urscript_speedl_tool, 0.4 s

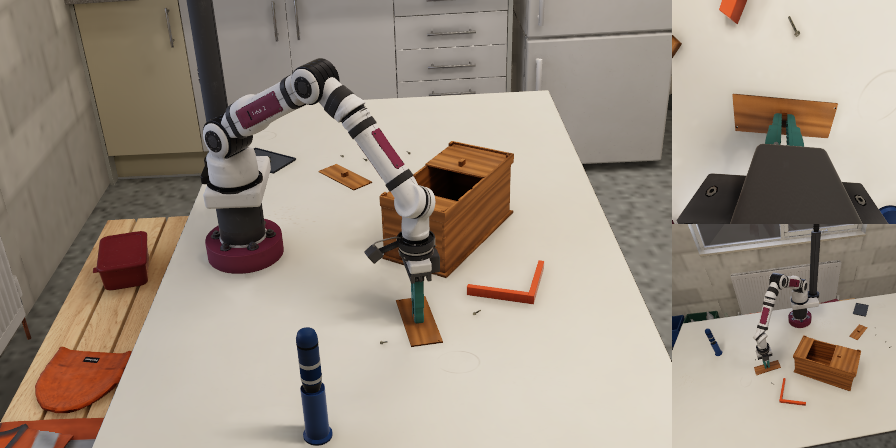R 84 958 1326, 0 100 0, 13 0 -99, 7. Camera 975, -4 49 87, 100 8 0

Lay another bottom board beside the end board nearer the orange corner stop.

speedl(in_tool([0.004, -0.007, -0.063, 0.00, 0.00, -0.03]), a=5)
rq_move(255)
